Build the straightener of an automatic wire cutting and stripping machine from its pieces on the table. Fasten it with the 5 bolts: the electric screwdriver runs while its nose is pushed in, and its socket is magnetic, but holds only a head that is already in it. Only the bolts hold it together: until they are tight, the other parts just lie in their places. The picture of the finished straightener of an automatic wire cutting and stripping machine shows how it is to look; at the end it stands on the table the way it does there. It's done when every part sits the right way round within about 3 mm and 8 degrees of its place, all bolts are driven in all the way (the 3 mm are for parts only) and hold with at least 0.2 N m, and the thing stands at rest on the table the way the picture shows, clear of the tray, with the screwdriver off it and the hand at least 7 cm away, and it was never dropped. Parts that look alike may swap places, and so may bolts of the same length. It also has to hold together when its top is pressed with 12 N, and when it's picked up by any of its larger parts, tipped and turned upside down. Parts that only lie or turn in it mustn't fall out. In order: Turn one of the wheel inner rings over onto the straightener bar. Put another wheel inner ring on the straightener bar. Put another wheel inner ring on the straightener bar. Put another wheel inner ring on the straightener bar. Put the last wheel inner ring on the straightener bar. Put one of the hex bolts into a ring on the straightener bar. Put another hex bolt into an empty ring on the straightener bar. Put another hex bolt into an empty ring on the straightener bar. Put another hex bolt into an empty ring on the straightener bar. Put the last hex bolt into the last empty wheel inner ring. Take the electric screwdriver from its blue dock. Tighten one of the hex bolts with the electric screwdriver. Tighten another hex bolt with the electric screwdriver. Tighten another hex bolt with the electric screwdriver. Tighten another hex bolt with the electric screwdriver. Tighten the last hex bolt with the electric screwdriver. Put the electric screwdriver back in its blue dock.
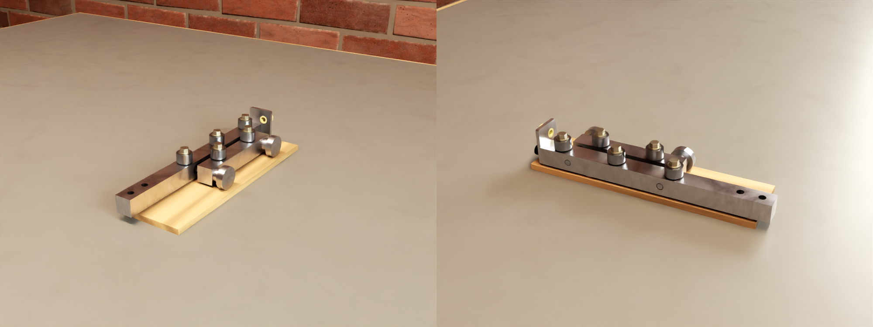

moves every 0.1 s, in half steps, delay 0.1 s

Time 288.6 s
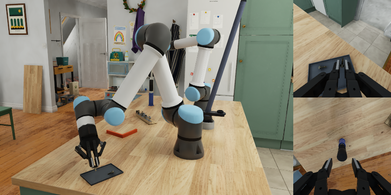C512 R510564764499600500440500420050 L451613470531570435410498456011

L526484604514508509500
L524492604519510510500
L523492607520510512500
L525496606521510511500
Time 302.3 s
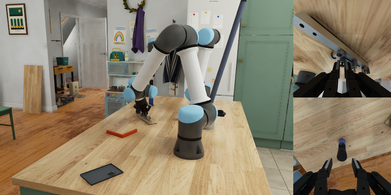C512 R510564764499600500440500420050 L498616657524584549406509531011

hold
hold
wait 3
L500500500500500500514
L500500500500500500507
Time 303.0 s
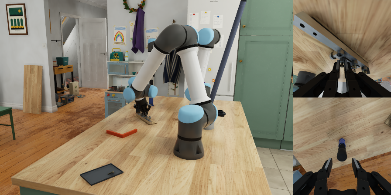C512 R510564764499600500440500420050 L498616657524584548405509531011

hold
hold
hold
hold
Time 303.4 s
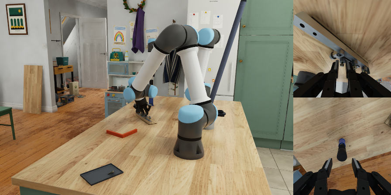C512 R510564764499600500440500420050 L498616657524584548405509531018

hold
hold
hold
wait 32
L500494500
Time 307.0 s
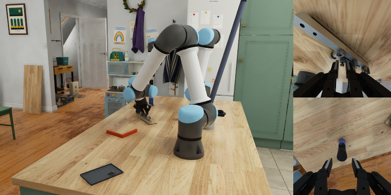C512 R510564764499600500440500420050 L498617657524584548405509531018

L498474501500498500500
L494454496499494498500
L487440477495478493500
L482438453491462488503
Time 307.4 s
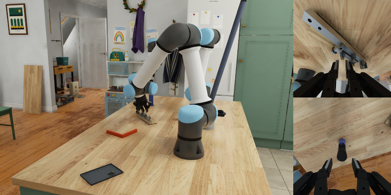C512 R510564764499600500440500420050 L496608655522584549404511524018

L480452426490450485503
L477468408488442481495
L478480406489438478500
L479488409489438478500
